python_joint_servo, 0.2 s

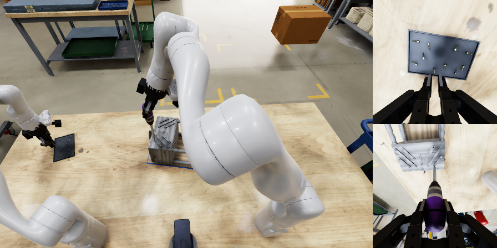R joints 94 37 86 86 -57 82 -114, 391 99 332, 10 36 -93, -97 26 0, 33. L joints -63 54 -48 92 47 56 62, 472 622 54, 0 0 -100, -90 -44 0, 12. Camera -84 -5 821, 63 -4 -77, -7 -100 0
right.servo_j([1.644, 0.646, 1.498, 1.499, -0.991, 1.425, -1.981])
right.gripper.move(0.033)
left.servo_j([-1.093, 0.950, -0.844, 1.604, 0.821, 0.978, 1.089])
left.gripper.move(0.012)

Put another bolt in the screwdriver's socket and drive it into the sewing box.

right.servo_j([1.645, 0.645, 1.499, 1.497, -0.990, 1.426, -1.982])
right.gripper.move(0.022)
